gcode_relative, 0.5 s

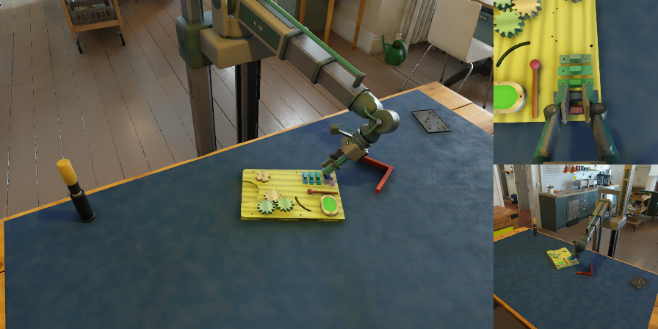R 658 19 66, -28 -53 -80, -88 47 0, 17. Base. Camera 1313 -603 872, -66 33 -67, 45 89 0

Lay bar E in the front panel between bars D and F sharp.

G91 G1 X0.9 Y-0.5 Z-9.3 A0.2 B0.4 C0.0 S13.8
